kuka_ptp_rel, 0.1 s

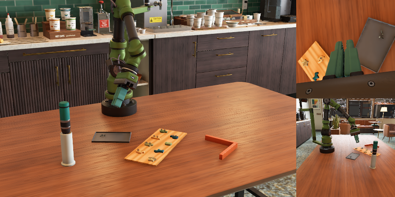R joints -31 2 -83 133 -59 44 -73, 127 -331 156, -21 -53 -82, -73 64 -23, 6. Camera 664 -1599 605, -29 91 -30, 95 31 0

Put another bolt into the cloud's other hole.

PTP_REL {A1 4.74, A2 6.05, A3 5.28, A4 -3.45, A5 3.65, A6 2.99, A7 -1.25}
GRIP(0.0)
